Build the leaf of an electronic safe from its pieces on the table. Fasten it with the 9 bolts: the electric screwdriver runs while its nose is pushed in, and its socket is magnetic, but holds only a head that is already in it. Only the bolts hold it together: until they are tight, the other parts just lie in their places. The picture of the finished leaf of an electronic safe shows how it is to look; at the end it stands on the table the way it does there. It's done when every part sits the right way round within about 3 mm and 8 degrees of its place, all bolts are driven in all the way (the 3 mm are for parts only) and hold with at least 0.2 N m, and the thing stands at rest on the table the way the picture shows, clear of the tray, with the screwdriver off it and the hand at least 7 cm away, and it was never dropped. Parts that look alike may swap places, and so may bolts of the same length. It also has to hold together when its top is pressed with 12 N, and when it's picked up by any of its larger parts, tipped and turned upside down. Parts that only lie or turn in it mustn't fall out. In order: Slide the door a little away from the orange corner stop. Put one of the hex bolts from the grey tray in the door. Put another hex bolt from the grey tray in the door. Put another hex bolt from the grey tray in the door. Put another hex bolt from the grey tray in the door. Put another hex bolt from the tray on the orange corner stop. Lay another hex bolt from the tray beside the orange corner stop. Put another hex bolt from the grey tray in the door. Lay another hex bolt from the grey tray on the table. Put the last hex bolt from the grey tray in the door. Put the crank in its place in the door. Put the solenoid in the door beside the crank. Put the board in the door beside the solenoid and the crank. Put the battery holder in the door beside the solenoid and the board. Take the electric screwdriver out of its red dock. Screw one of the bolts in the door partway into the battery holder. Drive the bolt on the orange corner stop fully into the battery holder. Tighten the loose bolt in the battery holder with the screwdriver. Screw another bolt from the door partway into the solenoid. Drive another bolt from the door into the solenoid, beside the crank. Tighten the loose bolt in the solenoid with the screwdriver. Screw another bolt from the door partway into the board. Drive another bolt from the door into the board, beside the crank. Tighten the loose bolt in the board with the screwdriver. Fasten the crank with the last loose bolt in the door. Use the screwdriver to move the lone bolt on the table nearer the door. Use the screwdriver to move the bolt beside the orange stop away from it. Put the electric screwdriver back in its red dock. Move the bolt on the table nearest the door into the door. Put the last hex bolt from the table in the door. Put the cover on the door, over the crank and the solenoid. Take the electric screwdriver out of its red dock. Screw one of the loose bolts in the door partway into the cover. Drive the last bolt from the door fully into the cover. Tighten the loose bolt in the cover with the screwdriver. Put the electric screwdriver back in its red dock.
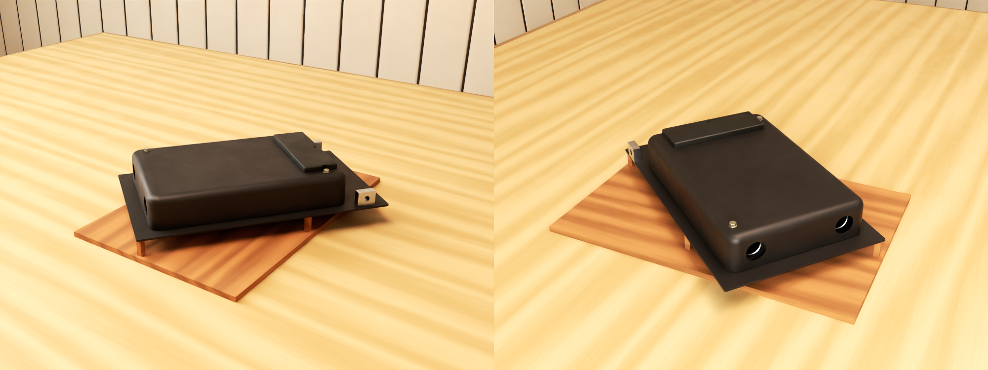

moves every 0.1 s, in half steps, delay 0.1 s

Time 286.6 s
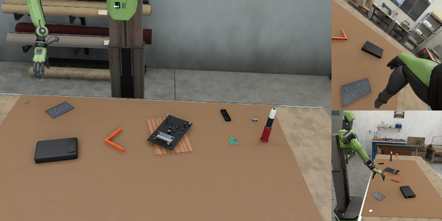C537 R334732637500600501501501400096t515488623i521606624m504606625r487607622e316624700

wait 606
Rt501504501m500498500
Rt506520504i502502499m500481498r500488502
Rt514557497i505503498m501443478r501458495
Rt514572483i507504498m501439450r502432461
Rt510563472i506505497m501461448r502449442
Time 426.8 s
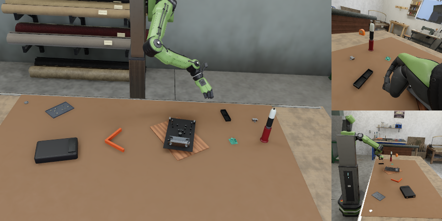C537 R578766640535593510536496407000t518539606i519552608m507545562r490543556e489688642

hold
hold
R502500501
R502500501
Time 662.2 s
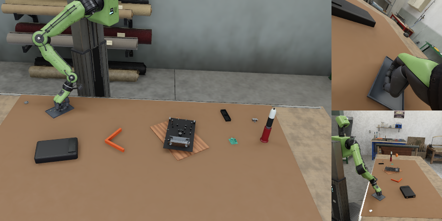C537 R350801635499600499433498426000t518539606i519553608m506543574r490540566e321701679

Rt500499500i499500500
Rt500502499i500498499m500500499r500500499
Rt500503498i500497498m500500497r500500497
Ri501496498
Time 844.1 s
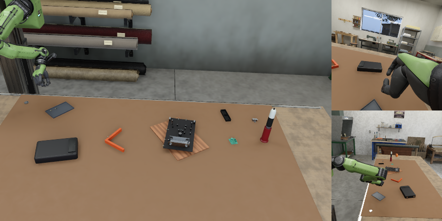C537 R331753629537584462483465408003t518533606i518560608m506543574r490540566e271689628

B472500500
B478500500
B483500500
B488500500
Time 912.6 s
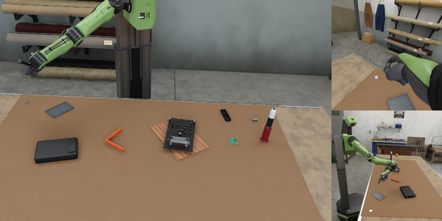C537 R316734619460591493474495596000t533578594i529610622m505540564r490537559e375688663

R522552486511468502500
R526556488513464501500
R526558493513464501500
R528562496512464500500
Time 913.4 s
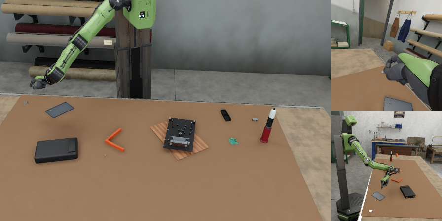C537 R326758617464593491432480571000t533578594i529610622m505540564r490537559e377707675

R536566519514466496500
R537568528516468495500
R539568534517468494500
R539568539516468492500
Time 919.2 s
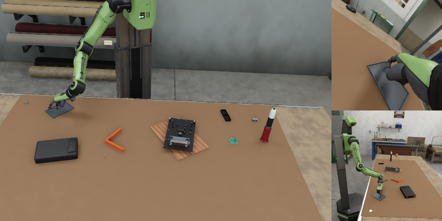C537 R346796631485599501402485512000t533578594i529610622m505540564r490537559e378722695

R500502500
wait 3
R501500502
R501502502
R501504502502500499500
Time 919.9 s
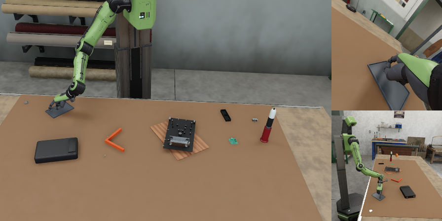C537 R346797631486599501402486512000t533578594i529610622m505540564r490537559e378722695

R500506500
R500506500
R500506500
R500504500499500498500
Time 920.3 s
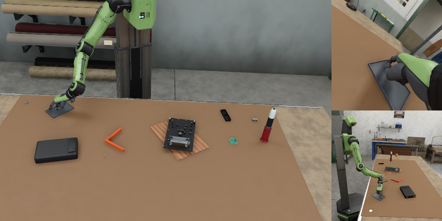C537 R346798631486599502402486512000t533578594i529610622m505540564r490537559e379722695

R500502500
hold
hold
hold
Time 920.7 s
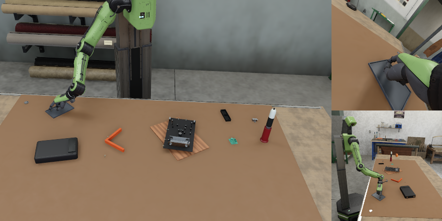C537 R346799631487599501402487512000t533578594i529610622m505540564r490537559e379722695

hold
R501500502
R504500502
R506500506
R508502505
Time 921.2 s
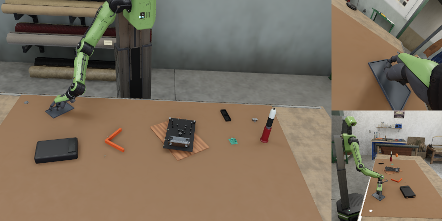C537 R347799631487599501402487512000t533578594i529610622m505540564r490537559e379722695

R508502505
R508500505
R508500505
R509500503
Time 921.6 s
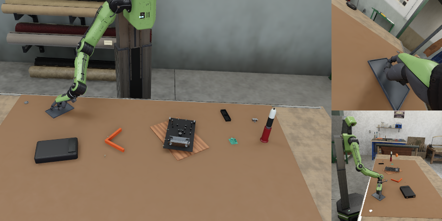C537 R348799633487599501402487512000t533578594i529610622m505540564r490537559e379723696

R509500503
R508500505
R508500505
R508500505
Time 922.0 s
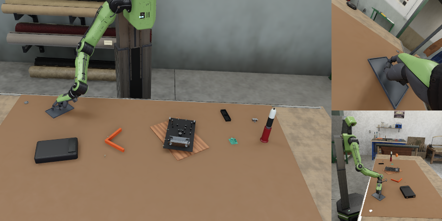C537 R350799633487599501402487512000t533578594i529610622m505540564r490537559e379723697

R509498503
R509498503502500499500
R509500503
R508500502
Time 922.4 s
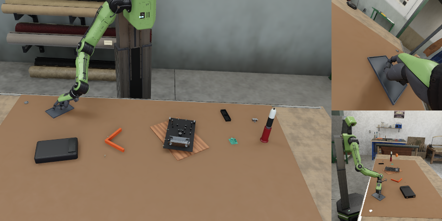C537 R352799634488599502401487512000t533578594i529610622m505540564r490537559e379723698

R507500503
R504500502
hold
hold
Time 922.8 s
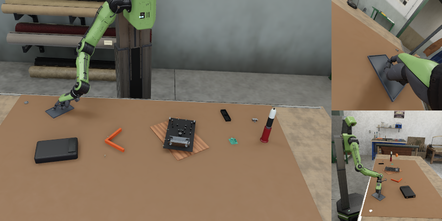C537 R353799635488599502401488512000t533578594i529610622m505540564r490537559e379724698

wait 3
R500492500
R501482502499500503500
R503472508499500506500
R504468517500500507500
R505470530500500507500
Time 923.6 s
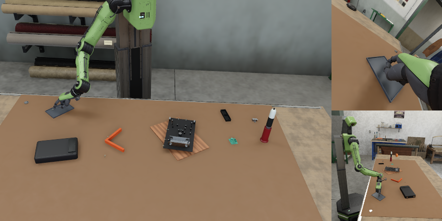C537 R353796635486599501402486512000t533578594i529610622m505540564r490537559e377723700

R505476542500500507500
R507486536
R504496517501500502500
R502500503
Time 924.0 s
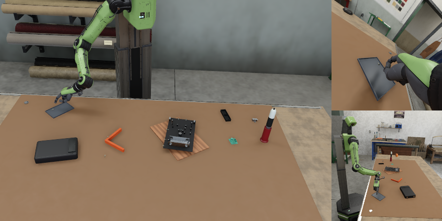C537 R354791642481598501403481512000t533578594i529610622m505540564r490537559e373721706

hold
R500500500
hold
hold
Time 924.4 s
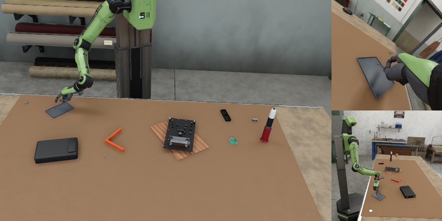C537 R354791642481598501403481512000t533578594i529610622m505540564r490537559e373721706

hold
hold
hold
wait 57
R500492500
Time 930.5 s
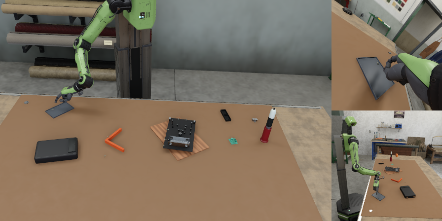C537 R354791642481598501403481512000t533578594i529610622m505540564r490537559e373721706

R500482500e500480500
R500474500
R500480500e501476502
hold
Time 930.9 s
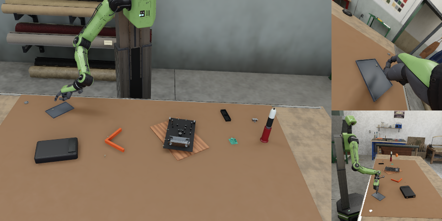C537 R354787642480598501403480512000t533578594i529610622m505540564r490537559e373718706

R500498500
hold
hold
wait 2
R496506500
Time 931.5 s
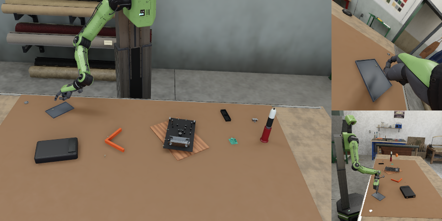C537 R354787642481598501403481512000t533578594i529610622m505540564r490537559e373717706

R485518503500504500500
R478526502500506500500
R476524503500506500500
R481516503500504500500
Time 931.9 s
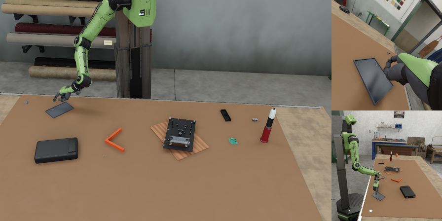C537 R350791643481598502403481514000t533578594i529610622m505540564r490537559e374718705

R491508504
hold
hold
hold
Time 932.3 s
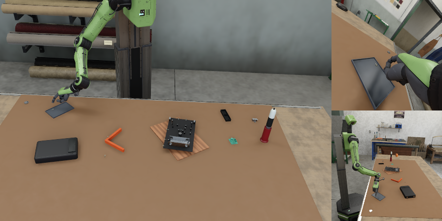C537 R349792643481598502403481516000t533578594i529610622m505540564r490537559e374718705

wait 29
R500500496
R500502488499502498500
R498504482
R498504478499502498500
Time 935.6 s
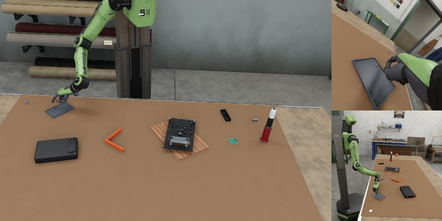C537 R349793642482598502403482516000t533578594i529610622m505540564r490537559e375718703

R495504474501502497500
R497504476501502497500
R498506478498500497500
R497510485498500497500
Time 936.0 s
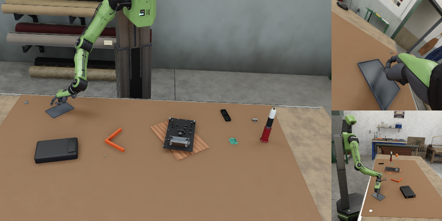C537 R348794637484599503403483518000t533578594i529610622m505540564r490537559e378719699

R498512494
R500512500501500497500
R501510502
hold
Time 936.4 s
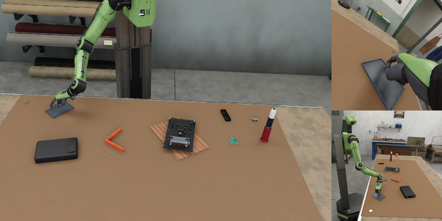C537 R347796635486599502403486518000t533578594i529610622m505540564r490537559e379719697

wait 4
R500500500
R500502500
R500506500499500498500
R500508500
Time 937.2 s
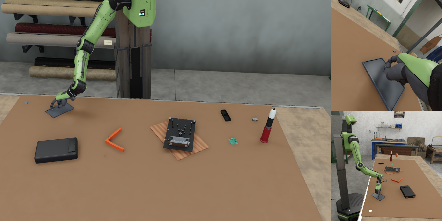C537 R348797635486599502403486518000t533578594i529610622m505540564r490537559e380719697

R500508500
R500508500
R500506500
R500504500500500500500
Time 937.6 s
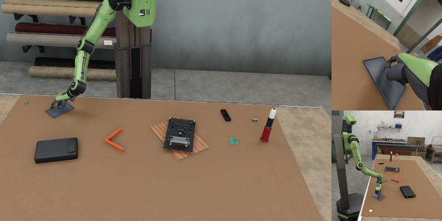C537 R347799635488599502402487518000t533578594i529610622m505540564r490537559e381720696

hold
hold
hold
hold
hold
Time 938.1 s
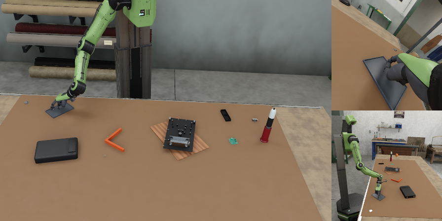C537 R348799635488599502402488518000t533578594i529610622m505540564r490537559e381720696

R503500501
R506498498500500500500
R509498499
R511498498
R511500498502500499500
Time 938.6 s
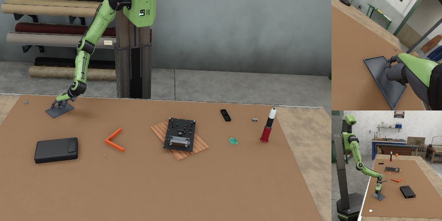C537 R349799635488599502402488518000t533578594i529610622m505540564r490537559e381720696

R511500498
R509500499
R509500499499500498500
R508500497
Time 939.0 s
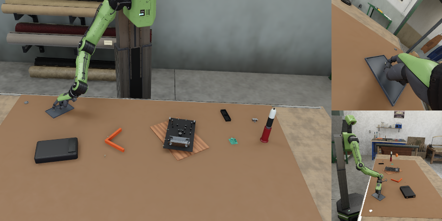C537 R351799635489599502402489518000t533578594i529610622m505540564r490537559e382720696

R508498497
R508498497
R509498499
R511498498
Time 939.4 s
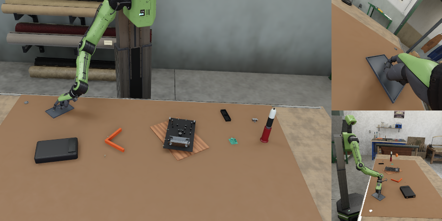C537 R352799634490599502402489518000t533578594i529610622m505540564r490537559e382720696

R509498499
R509500499500500500500
R509500499
R506500498500500500500
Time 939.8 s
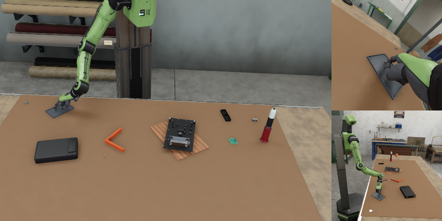C537 R354798634490600502402490518000t533578594i529610622m505540564r490537559e382721696

hold
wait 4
R500494500
R502484499499500503500
R502476503500500504500
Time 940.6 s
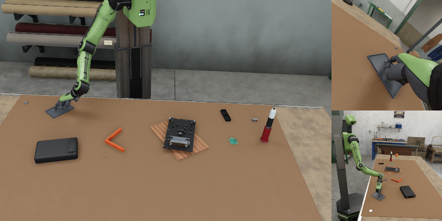C537 R354798634490600502402490518000t533578594i529610622m505540564r490537559e382721696

R503470512502500506500
R505472526500500507500
R506476539500500507500
R507486536
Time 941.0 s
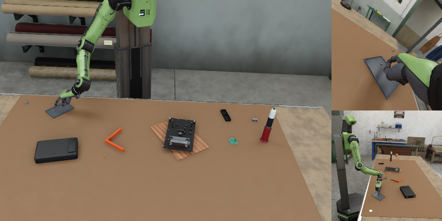C537 R355792637485599502403485518000t533578594i529610622m505540564r490537559e378720701

R503494519501500502500
hold
hold
R502500499500500500500
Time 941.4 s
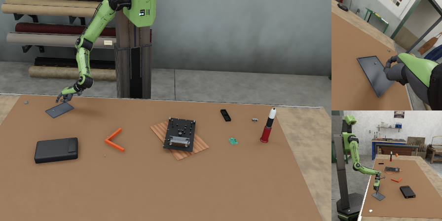C537 R355791641484599502403484518000t533578594i529610622m505540564r490537559e377719703

hold
hold
hold
hold
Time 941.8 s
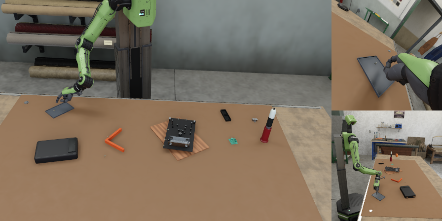C537 R356791641484599502403484518000t533578594i529610622m505540564r490537559e377719703

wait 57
Rt499490511i497499501m500500501
Rt496472525i492498502m500501504r500501501
Rt490436530i490496502m501502507r500502504
Rt488430519m501501506r500502506
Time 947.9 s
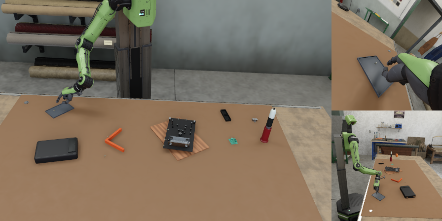C537 R356791641484599502403484518012t529548620i521609623m506541568r490538560e377719703

Rt487442504i494497501m501502505r500502506
Rm500502504
Rt495485496
hold
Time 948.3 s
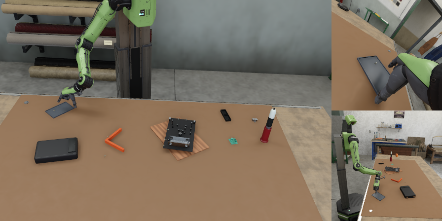C537 R356791641484599502403484518067t516492624i515605624m506543574r490540566e377719703

hold
hold
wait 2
R502498499t500508502i500497501
R505484492493496500500t500516501i500488501
